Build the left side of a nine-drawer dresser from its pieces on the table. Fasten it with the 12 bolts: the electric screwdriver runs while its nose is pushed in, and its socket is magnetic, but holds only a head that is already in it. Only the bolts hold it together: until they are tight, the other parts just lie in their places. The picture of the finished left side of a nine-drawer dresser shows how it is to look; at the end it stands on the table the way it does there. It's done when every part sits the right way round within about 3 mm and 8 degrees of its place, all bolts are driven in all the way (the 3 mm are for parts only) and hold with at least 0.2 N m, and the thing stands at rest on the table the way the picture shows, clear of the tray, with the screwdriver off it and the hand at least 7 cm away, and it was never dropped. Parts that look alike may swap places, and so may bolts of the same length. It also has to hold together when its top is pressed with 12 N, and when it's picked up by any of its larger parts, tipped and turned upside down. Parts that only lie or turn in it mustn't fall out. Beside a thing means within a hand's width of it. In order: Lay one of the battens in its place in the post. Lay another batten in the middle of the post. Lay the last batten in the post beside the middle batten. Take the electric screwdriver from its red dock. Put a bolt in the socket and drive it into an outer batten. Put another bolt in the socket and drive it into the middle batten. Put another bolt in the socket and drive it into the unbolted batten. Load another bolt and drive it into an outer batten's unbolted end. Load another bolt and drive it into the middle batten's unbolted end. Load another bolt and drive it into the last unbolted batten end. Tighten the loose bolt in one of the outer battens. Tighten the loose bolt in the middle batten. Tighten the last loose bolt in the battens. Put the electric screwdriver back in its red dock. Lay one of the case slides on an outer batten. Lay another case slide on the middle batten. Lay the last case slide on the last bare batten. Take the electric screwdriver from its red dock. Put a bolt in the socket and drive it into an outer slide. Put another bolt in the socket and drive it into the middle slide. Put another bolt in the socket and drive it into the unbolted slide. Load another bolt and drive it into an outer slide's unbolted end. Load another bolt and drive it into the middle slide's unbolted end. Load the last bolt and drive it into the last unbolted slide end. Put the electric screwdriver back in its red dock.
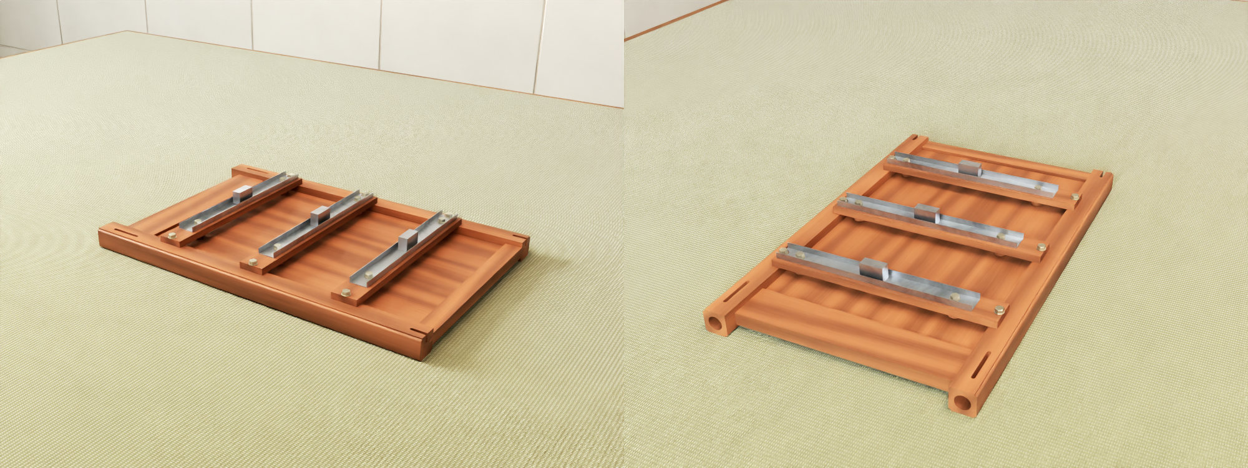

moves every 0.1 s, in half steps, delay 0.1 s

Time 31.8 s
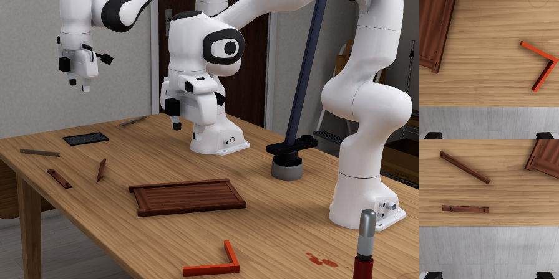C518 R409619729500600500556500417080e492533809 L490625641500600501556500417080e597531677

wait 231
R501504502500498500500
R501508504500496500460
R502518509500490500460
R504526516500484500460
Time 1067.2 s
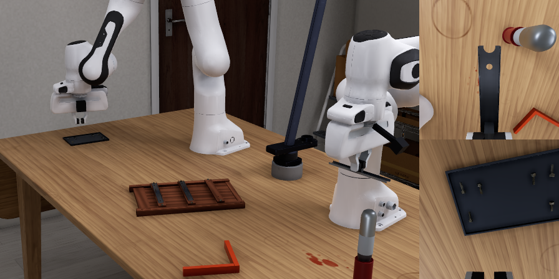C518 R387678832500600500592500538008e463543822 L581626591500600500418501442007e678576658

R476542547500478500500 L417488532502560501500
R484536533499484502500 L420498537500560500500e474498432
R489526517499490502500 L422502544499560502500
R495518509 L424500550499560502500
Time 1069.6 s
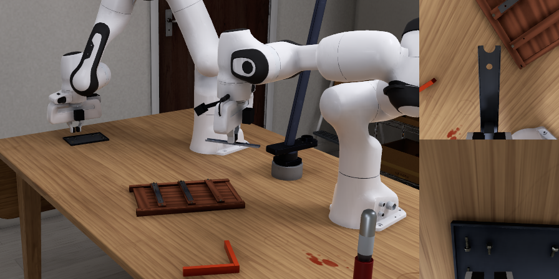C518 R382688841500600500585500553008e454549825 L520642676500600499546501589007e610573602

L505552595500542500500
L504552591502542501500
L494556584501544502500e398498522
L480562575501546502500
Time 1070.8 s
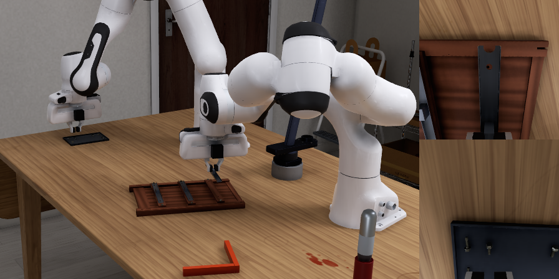C518 R382688841500600500585500553008e454549825 L508679715500600499598500520007e556581618

hold
hold
L498500499500500500500
hold
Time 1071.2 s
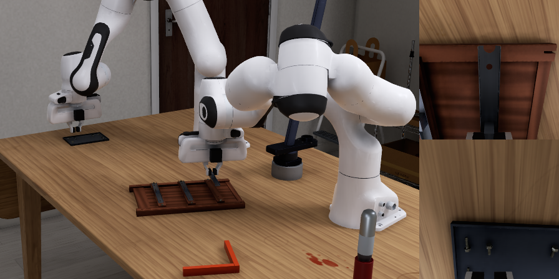C518 R382688841500600500585500553008e454549826 L507680715499600499598501521007e556581618

L500500500
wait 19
L501502498
L502506494
L503510490498500499500
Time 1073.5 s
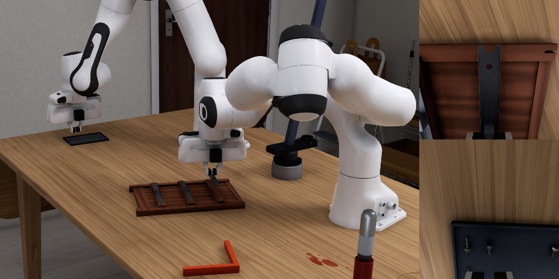C518 R382688841500600500585500553008e454549825 L507680715499600499598501521007e556581617

L503516484
L504522478496498499500
L504522480
L502518488e500510494
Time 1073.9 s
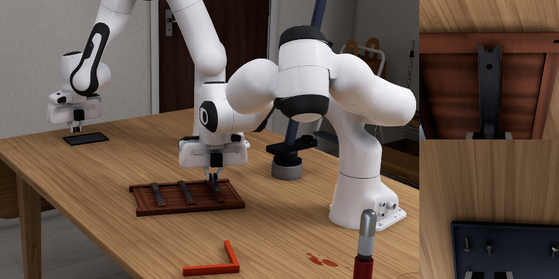C518 R382688841500600500585500553008e454549826 L508684711500600497598501522007e556582617

L500512494
L501508498
L500506500
L500506500
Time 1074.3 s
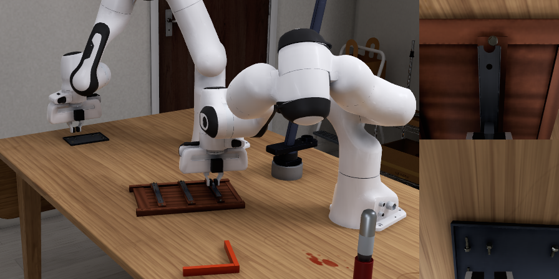C518 R382688841500600500585500553008e454549825 L508687710500600497598501522007e556583616

L500504500
hold
L501502502
hold
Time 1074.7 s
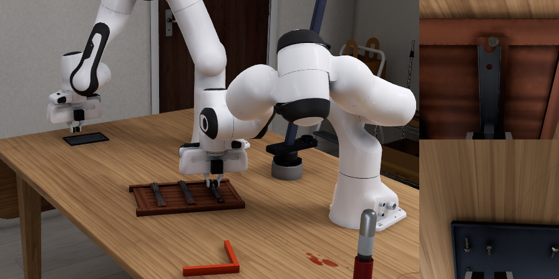C518 R382688841500600500585500553008e454549826 L508687710500600498598501522007e556584616

L501502504
L499502504498500501500
L499500504
L499500502
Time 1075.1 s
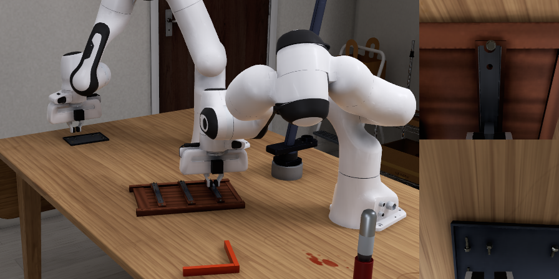C518 R382688841500600500585500553008e454549825 L508688711499600497598501522007e555584617

hold
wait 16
L501500498
hold
hold
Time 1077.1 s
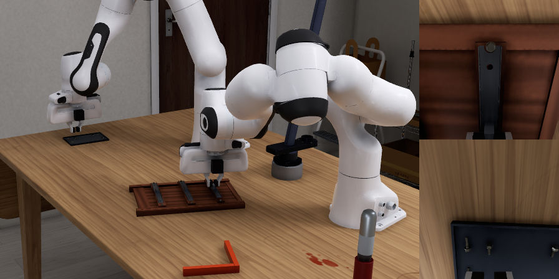C518 R382688841500600500585500553008e454549826 L508688711499600497598502522007e555584617

hold
hold
hold
hold
hold
hold
hold
hold
hold
hold
hold
hold
hold
hold
hold
L502500501500498500500
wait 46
L500500500500500500514
L500500500500500500509
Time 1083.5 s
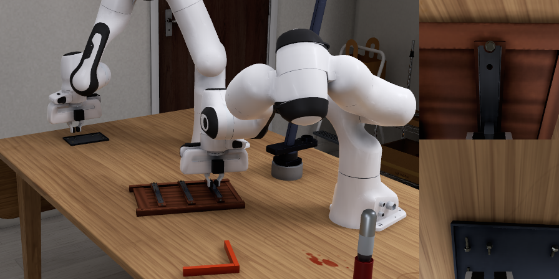C518 R382688841500600500585500553008e454549826 L509688711499600497597502523007e555584617

hold
hold
hold
L500498500
L500496500
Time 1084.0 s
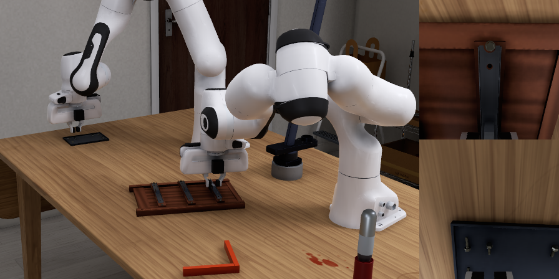C518 R382688841500600500585500553008e454549826 L509687711499600497597502523016e555583617

L500486500
L501474498500498500539
L505462491500492500500
L508454479500484500500
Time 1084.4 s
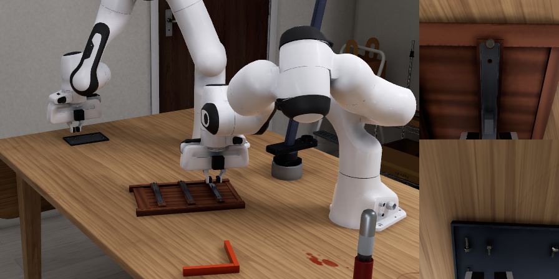C518 R382688841500600500585500553008e454549826 L509682710499600497597502525028e558580616

L516450467500472500500
L524450453500462500500e570472469
L528456442500452500500
L526464433500444500500
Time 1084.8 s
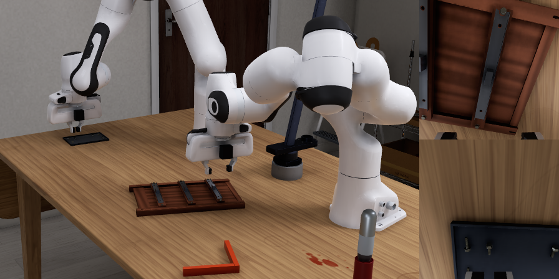C518 R382688841500600500585500553008e454549826 L514672701499600497587502550055e573574610

L525472430500440500500
L519476429502440501500e590486477
L514478427502440501500
L512480426500438500500
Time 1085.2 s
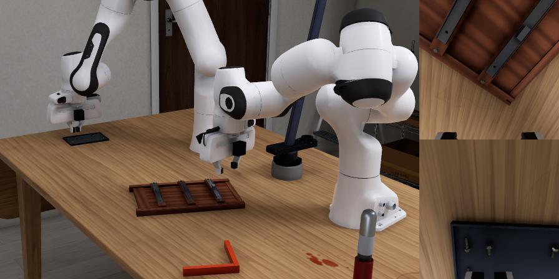C518 R382688841500600500585500553008e454549826 L518666686499600498557503582055e593570605

L510482426500440500500e579492494
L504482424500440500500
L505480420502440501500
L508480417500440500500e579498507
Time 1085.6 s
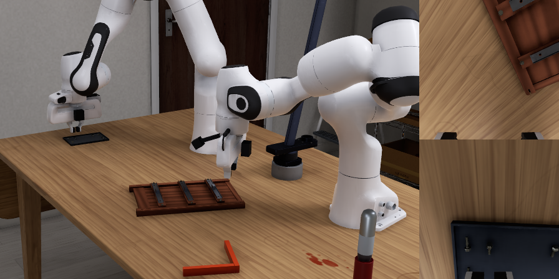C518 R382688841500600500585500553008e454549826 L520662669500600498514502599055e610568605

L513482414500440500500
L516480411500442500500
L524476407500442500500e585500523
L528476406500440500500
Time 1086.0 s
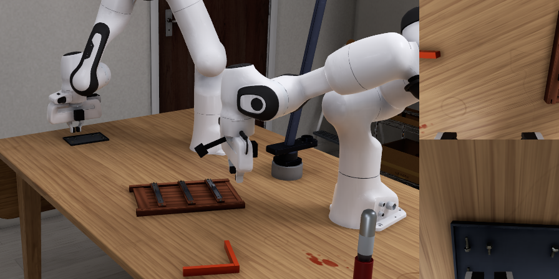C518 R382688841500600500585500553008e454549826 L523657650500600498470502595055e629568609

L532476407500440500500
L538476409500442500500e578504538
L544474409500442500500
L548472410500440500500
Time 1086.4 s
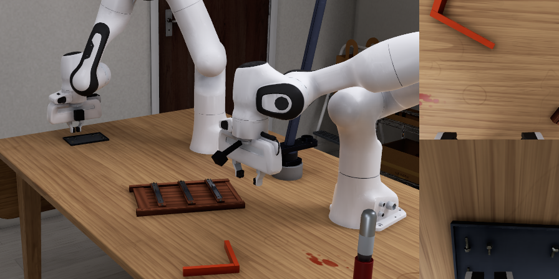C518 R382687841500600500585500553008e454549826 L531652631500600499431501573055e646569617

L552474417500440500500e566502551
L556476423500442500500
L561476428500442500500
L562476433500440500500e551502559
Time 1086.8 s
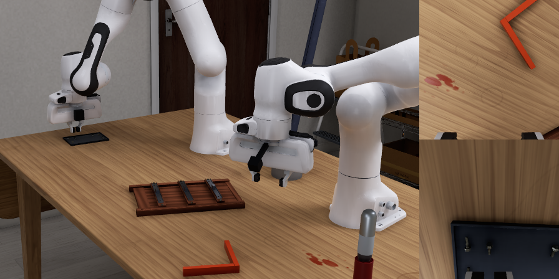C518 R382688841500600500585500553008e454549826 L543646614500600500406500535055e660569629

L564476440500440500500
L565474444500440500500
L567474451501442498500e536500563
L568474455501442498500
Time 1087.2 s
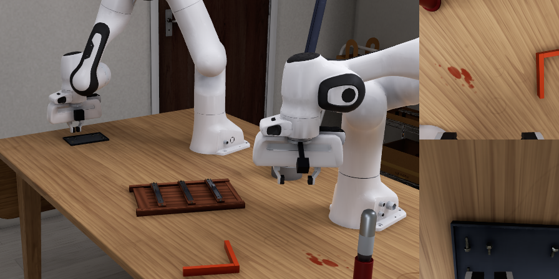C518 R382688841500600500585500553008e454549826 L557641602500600500400500491055e669569643

L565474457500440500500
L561474456500440500500e517496553
L556476452500442500500
L550476446500442500500
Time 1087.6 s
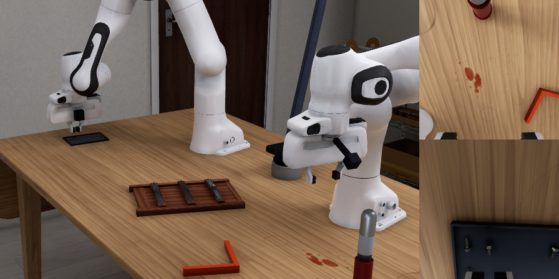C518 R382687841500600500585500553008e454549826 L571636592500600500415500448055e672568654

L546474438501442498500e489478517
L541476431501442498500
L538476428500442500500
L536476429500442500500e476472495
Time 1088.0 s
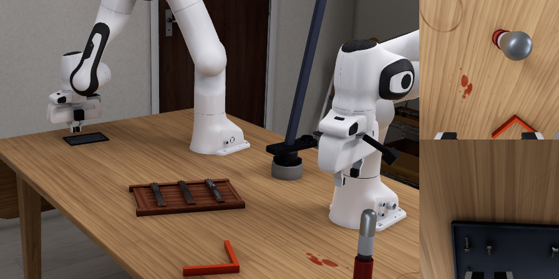C518 R382688841500600500585500553008e454549825 L580630578500600501445501416055e669562657

L532478436498448499500
L526482449498458499500
L519486464498470499500
L515492477500480500500
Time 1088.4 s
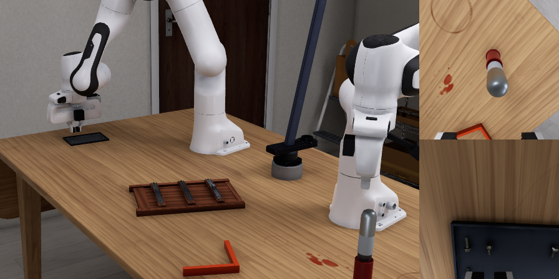C518 R382688841500600500585500553008e454549826 L585626567500600501476500403055e665558656

L508496488500490500500
hold
hold
L500500500
hold
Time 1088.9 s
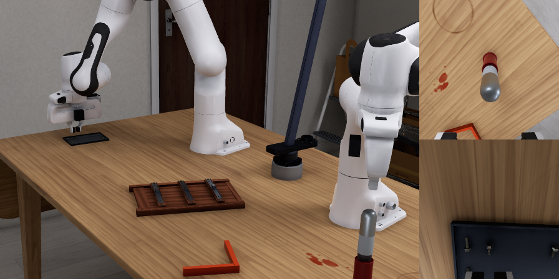C518 R382688841500600500585500553008e454549826 L586626565500600501480500402055e664557655

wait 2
Le470466516
Le440436532
Le424430538
L500500500500498500500e423438535
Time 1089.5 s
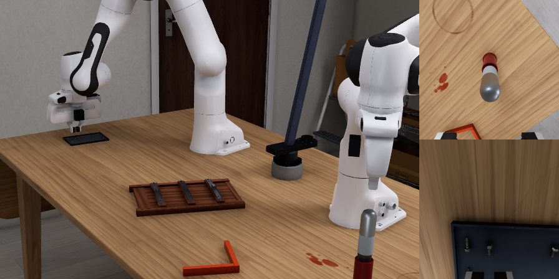C518 R382688841500600500585500553008e454549826 L586626565500600501480501402055e654547661

L500500500e421446533
R500500500 Le422456529
Le427464526
Le431470521
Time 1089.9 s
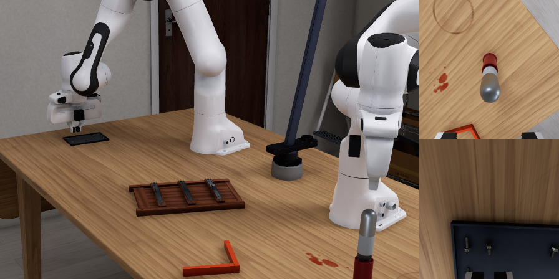C518 R382687841500600500585501553008e454549826 L587626565500600501481501402055e637537667

L500500500e436476518
Le441482516
Le445486515
Le450488512
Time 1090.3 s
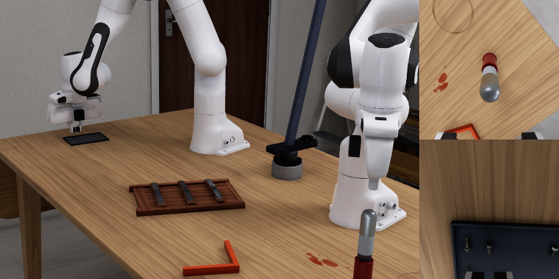C518 R382687841500600500585501553008e454549826 L586626565500600500481500402055e624533671

Le453490511
Le464494508
hold
L500500500
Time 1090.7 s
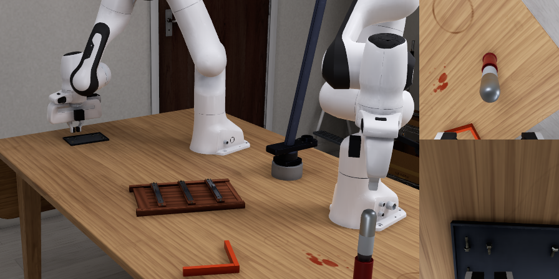C518 R382688841500600500585500553008e454549826 L586626565500600501481501402055e617531672

hold
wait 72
R500504500500498500500 L500504500
R500508500 L500512500
R501516498500498500500 L501524498
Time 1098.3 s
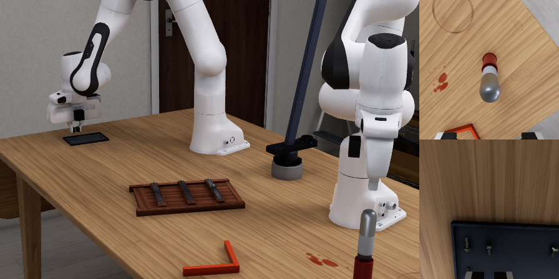C518 R382688841500600500584500554008e453550826 L586626565500600501481501402055e617531672

R501520498 L501536498
R502522499500498500500 L501548498
R502518501 L499556498
R501514498 L499558498
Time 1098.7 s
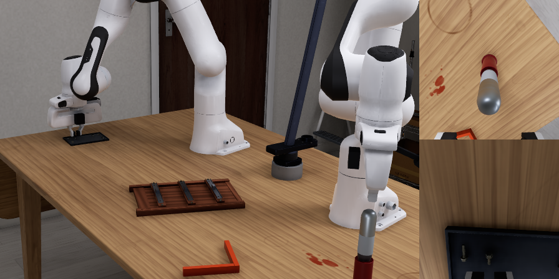C518 R382692841500600500584500555008e451552826 L587635564500600501481501402055e614531667

R500510500 L500554500
R500506500 L502550501
R500504500 L500542500
L499534502
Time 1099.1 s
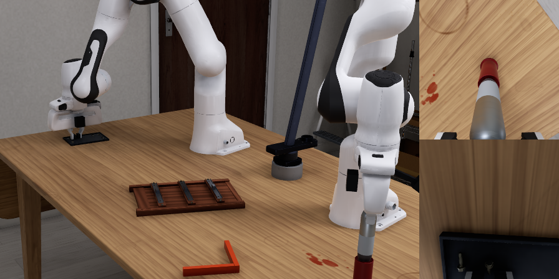C518 R382694841500600500584500555008e450553826 L587646564500600501481501402055e609532661

L499524502
R500500500 L500516500
R500502500 L500508500
hold
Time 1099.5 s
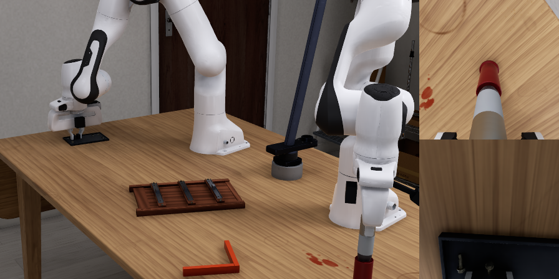C518 R382694841500600500584500555008e449553826 L586651564500600501481501402055e607532658

hold
hold
R500502500 L501500498501500498500
hold
L500500500
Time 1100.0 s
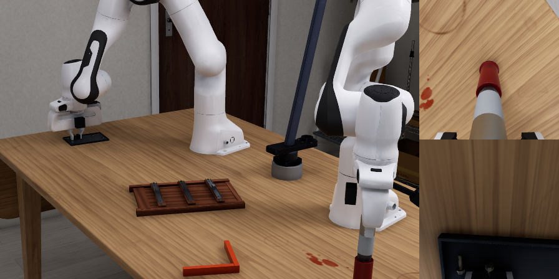C518 R382695841500600500584500555008e449553826 L587651564501600501481501402055e607532658

R501500498500500500492 L499500502500500500460
L500500500500500500460
L500500500500500500460
hold
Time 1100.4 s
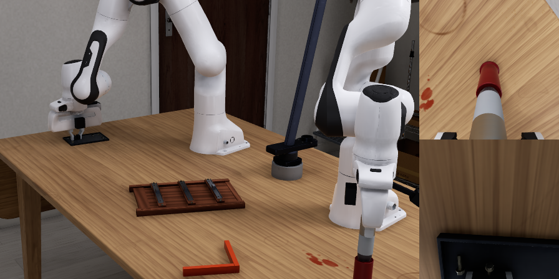C518 R382695840500600500584500555002e449553826 L587651564501600501481501402047e607532658

L500500500500500500460
hold
hold
hold
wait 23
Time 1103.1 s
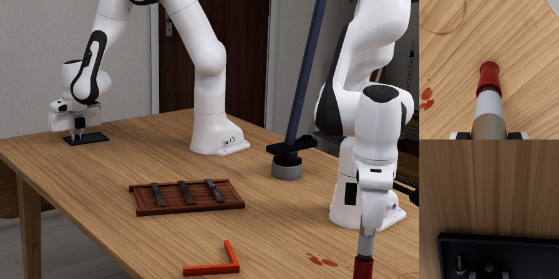C518 R382695840500600500584500555002e449553826 L587651564501600501481501402032e607532658

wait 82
L500498500
R499496502 L500496500
R501490498 L500488500
R502480492499504498500 L501474498
R506468481497510497500 L501458498
R511456470495520494500 L500440500
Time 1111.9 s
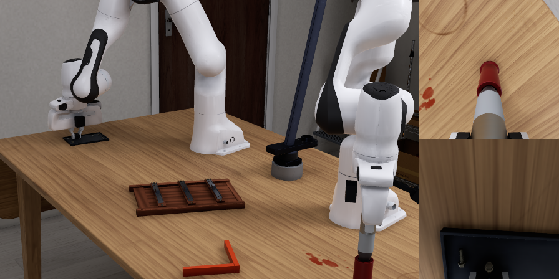C518 R383692839501600499585500553002e452551825 L587648564501600501481501402032e609532661

R519448451492528491500 L498426499
R525440437488536486500 L496414499
R530438421486542483500 L493412504500500500500
R532440415487548481500 L484416510500498500500
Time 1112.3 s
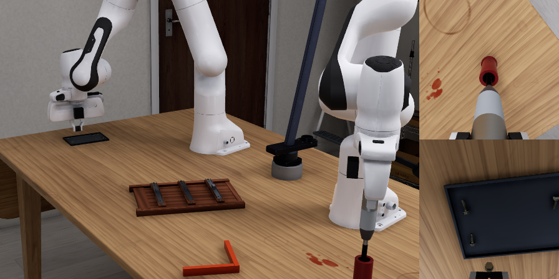C518 R387680828506599491595497532002e463543822 L586632564501600501481501402032e616531670

R533444410485548479500 L473428521500496500500
R533446410486550477500 L459442534500494500500
R534450408487550473500 L445452544500492500500
R534456408488550471500 L431464555500490500500
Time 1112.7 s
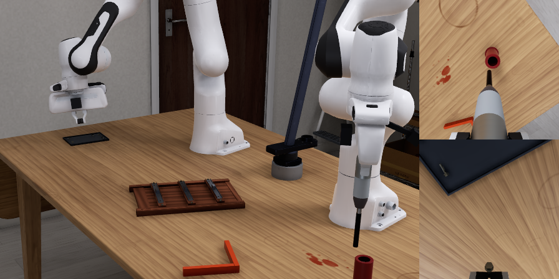C518 R394669810516596478598483496002e473537820 L580618570501600500485500401032e621532679

R534464408490548470500 L423472561500490500500
R534474406491548468500 L422476566502490501500
R535484404491548466500 L421476568502490501500
R534492406494548465500 L419478568502488501500
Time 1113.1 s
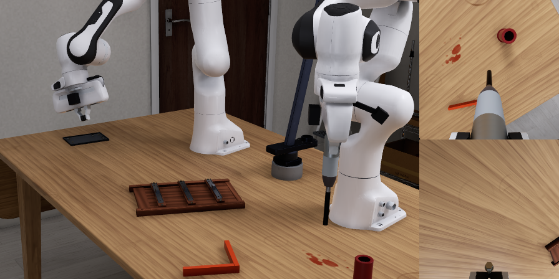C518 R402662790526590464584461463002e477536817 L564612583501600500493500400032e623533685

R534496406494546463500 L417480567500488500500
R534498408495544461500 L414480570499488502500
R532496407496544459500 L414482572499488502500
R532498407498542458500 L416488571502488501500
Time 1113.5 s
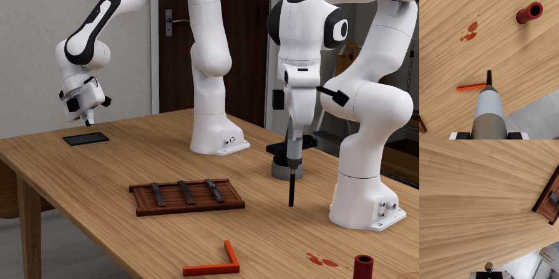C518 R409661770535580451553440440002e475537814 L546608598501600500503500400032e623533688

R534500408498540458500 L417492569502488501500
R534498408501540456500 L416496571502488501500
R534498408501538454500 L416498571501488502500
R534502406502536452500 L417498569499488502500
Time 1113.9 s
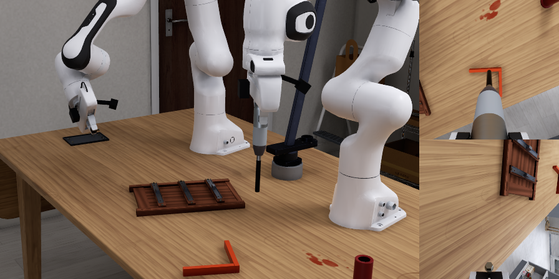C518 R416660751542568440512430429002e472539809 L528607613501600501513500401032e620533687

R536506408502534451500 L417500567500488500500
R536508408505532449500 L419502570502488501500
R534512408505530449500 L419500570501488502500
R533516403505528449500 L415496568499488502500
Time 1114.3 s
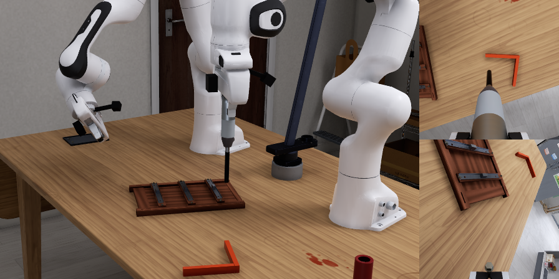C518 R424661731549553431469437429002e466544803 L511607628501600501523500403032e614531684

R532518405505526447500 L413496566500490500500
R536520406506524445500 L415498567502490501500
R536520408506522445500 L419500568501488502500
R534518408508520444500 L419504570499488502500
